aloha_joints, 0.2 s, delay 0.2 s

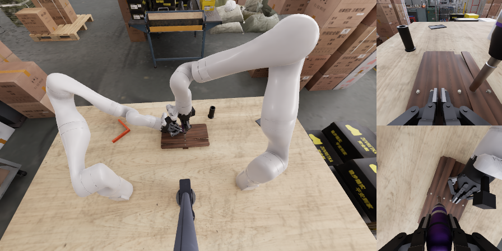R joints 26 26 -32 102 16 57 46, 334 -16 189, 0 -1 -100, 94 34 0, 33. L joints -25 73 -53 124 58 -7 35, 397 9 44, 0 -83 -56, -100 0 0, 6. Camera -89 -5 814, 56 -4 -83, -7 -100 0
[-0.443, 1.276, -0.927, 2.163, 1.012, -0.117, 0.613, 0.07, 0.453, 0.451, -0.563, 1.773, 0.284, 1.002, 0.795, 0.38]

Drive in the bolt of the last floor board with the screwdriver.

[-0.432, 1.272, -0.911, 2.163, 1.007, -0.125, 0.614, 0.09, 0.461, 0.442, -0.566, 1.791, 0.283, 0.992, 0.782, 0.27]
